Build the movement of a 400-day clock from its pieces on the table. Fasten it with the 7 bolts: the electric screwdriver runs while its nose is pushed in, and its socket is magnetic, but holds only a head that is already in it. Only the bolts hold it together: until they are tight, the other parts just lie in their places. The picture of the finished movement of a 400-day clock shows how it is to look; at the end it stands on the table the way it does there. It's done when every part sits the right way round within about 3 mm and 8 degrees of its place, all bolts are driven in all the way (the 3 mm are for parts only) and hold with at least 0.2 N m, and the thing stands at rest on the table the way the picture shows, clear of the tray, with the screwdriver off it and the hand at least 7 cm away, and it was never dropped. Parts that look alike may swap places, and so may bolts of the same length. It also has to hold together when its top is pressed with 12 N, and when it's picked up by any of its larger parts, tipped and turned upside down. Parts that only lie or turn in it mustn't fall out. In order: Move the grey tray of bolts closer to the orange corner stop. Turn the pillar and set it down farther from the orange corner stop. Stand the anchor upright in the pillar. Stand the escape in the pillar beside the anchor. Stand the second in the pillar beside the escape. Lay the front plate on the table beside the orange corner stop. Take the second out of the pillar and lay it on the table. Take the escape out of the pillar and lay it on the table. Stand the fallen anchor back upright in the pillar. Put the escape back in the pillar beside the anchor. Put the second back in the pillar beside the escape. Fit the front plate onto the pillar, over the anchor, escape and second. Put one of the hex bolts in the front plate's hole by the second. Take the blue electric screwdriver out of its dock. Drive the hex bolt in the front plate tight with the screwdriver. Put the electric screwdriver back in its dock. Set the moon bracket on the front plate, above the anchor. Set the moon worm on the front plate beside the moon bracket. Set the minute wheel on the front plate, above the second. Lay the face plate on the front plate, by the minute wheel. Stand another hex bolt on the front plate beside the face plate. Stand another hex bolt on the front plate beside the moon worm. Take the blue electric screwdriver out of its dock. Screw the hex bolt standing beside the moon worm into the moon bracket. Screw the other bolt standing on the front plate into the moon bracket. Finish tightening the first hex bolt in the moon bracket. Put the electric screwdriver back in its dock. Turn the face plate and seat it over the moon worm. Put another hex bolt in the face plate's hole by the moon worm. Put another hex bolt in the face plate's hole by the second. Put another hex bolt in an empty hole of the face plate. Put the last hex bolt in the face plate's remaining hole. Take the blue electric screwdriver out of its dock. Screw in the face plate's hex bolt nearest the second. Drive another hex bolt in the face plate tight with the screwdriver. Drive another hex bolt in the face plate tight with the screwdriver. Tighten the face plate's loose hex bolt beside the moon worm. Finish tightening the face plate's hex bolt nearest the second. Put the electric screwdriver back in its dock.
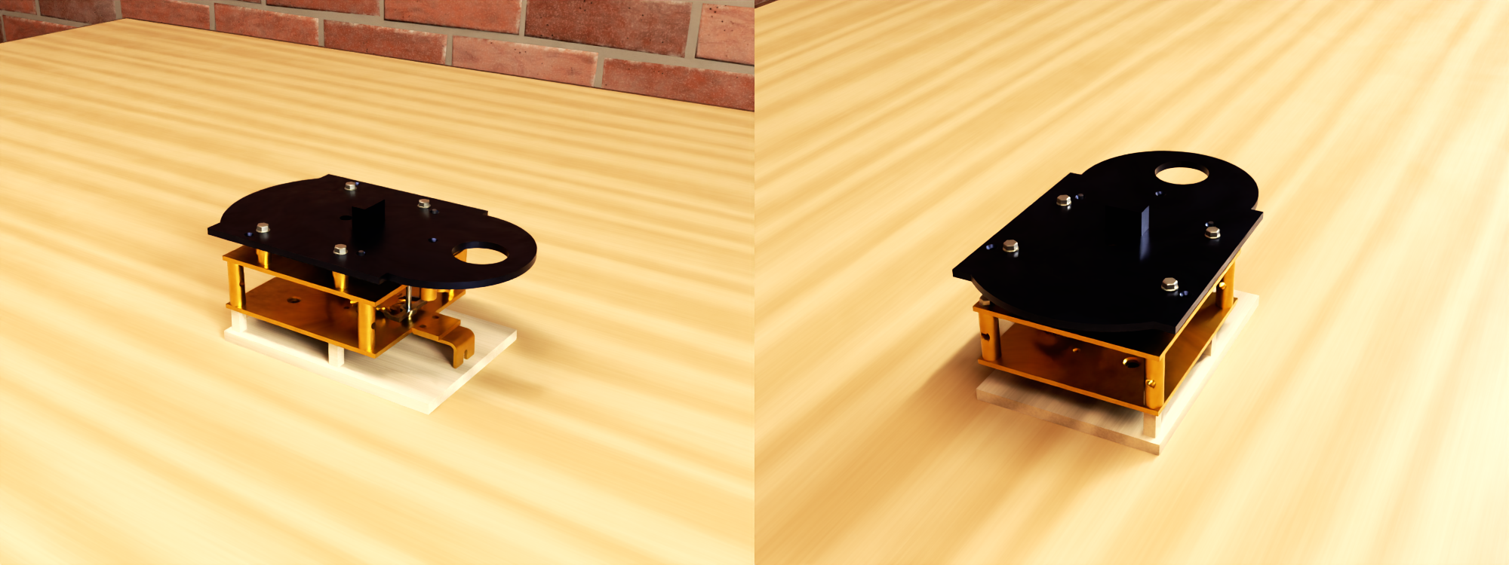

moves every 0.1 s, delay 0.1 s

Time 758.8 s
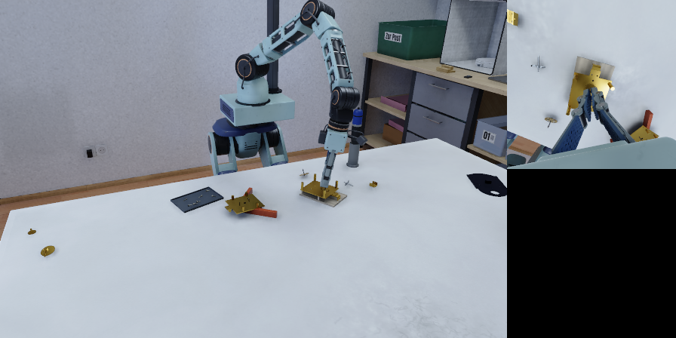C525 R562649544485599496484493402003e558529616

hold
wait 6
R500499500
R500498500
R499498500
R499498501
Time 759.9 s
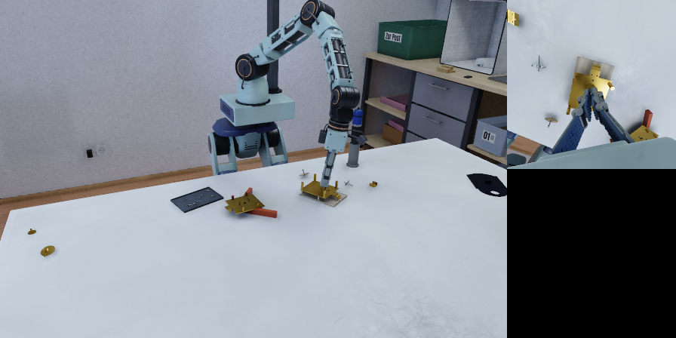C525 R562648544485599496484493402003e558528617

R498497502
R498494502
R499489501
R500486500
R500487500
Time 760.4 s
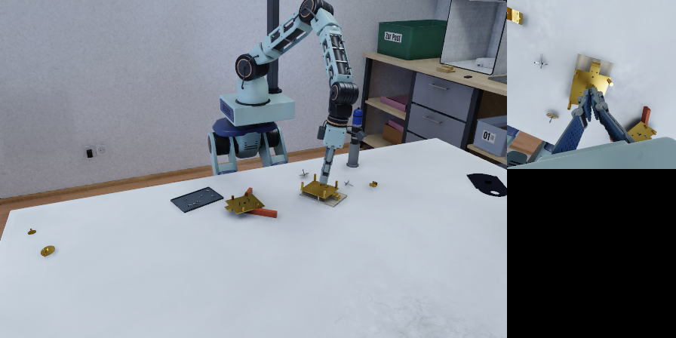C525 R561645545485599496484493402003e557526618

R500490500
hold
R500499500
hold
hold
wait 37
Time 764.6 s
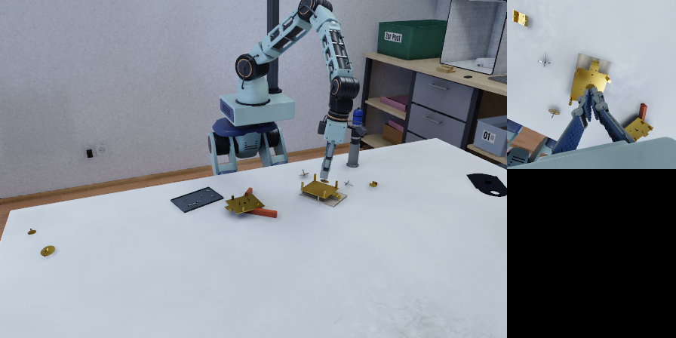C525 R561641545485599496484493402003e556524619

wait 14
R500499499
R501497497499499500500
R502494494
R505490487498497501500
R507487479496495502500
R510487470494493503500
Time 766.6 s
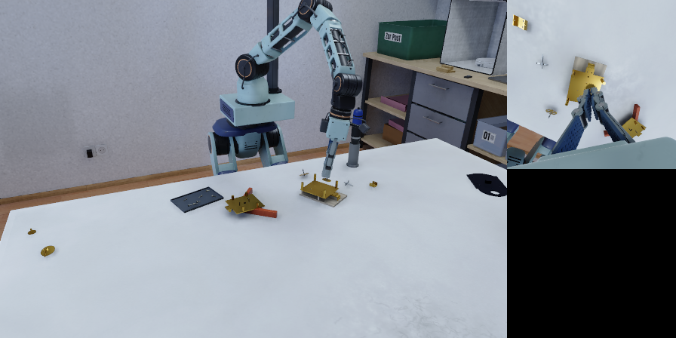C525 R563638541484598493487491401003e556524619

R513491465493491504500
R514500461493490504500
R514509461493490504500
R513518464493491504500
R512524469494492504500
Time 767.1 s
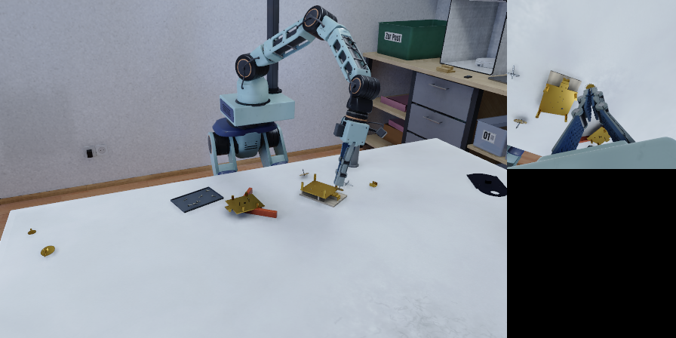C525 R570637522479595479505479402003e560534614

R510527475495494503500
R507527482496495502500
R504523489
R501518495
R500511499499499500500
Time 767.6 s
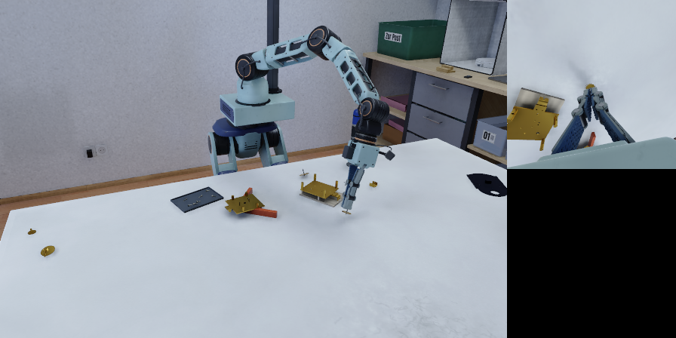C525 R574651511476593471515474405003e564550607

R500506500
hold
hold
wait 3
R500501500
R500502500
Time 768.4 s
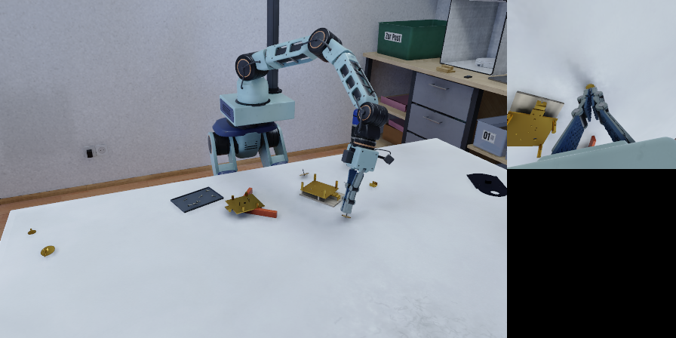C525 R574653511477593470515473405003e564551607

R500503500
R500503500
R501503500
R500500500
hold
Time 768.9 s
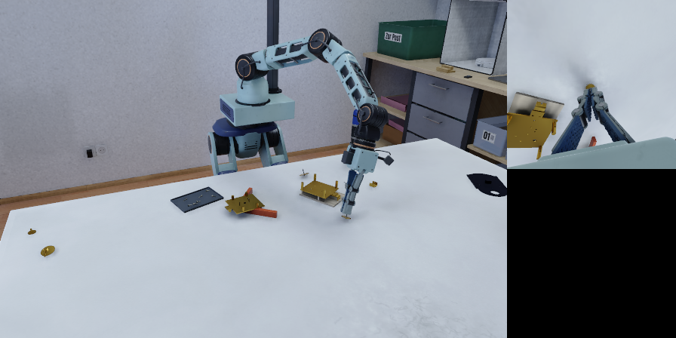C525 R574654511477592470515473405003e564552606

hold
hold
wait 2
R500500500500500500514
R500500500500500500503
hold
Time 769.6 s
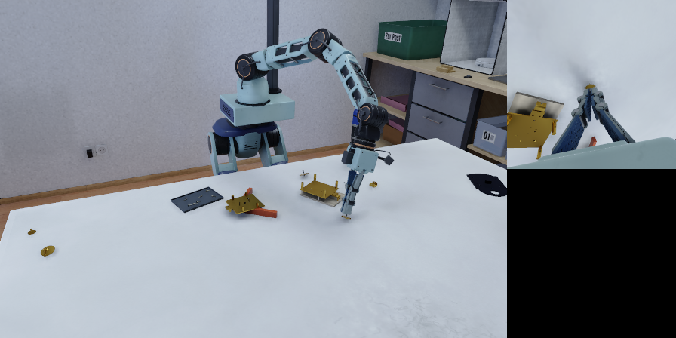C525 R574654511477593470515473405003e564552607

hold
R500500500500500500506
hold
hold
hold
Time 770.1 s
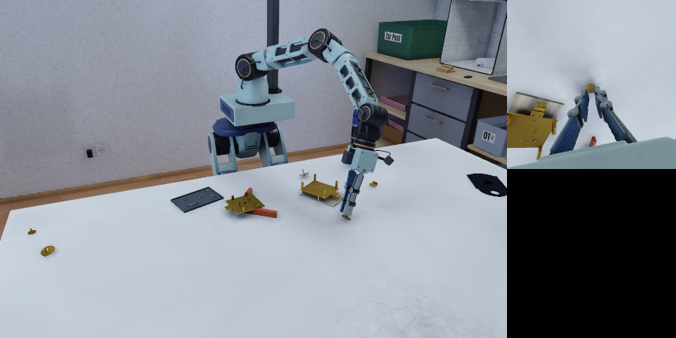C525 R574654511477593470515473405015e564552607

hold
R501499500
R501497501
R502493502
R502489503
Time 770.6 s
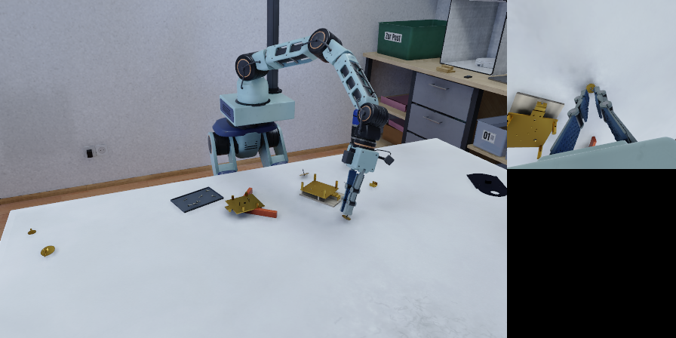C525 R574653512477593470515473405014e564551607

R503487504
R503486504
R503489504
R503491503
R501495501
